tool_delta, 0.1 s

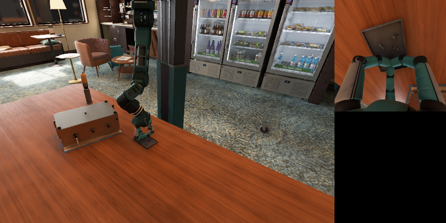R -125 605 768, 0 100 0, -100 0 -5, 0, tips 0 -8 136, 7 4 135, -6 4 135. Base. Camera 616, 0 50 87, 100 -1 0

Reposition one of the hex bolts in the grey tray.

R501500502500500494500t500506496i494497496m506496496 B500500500
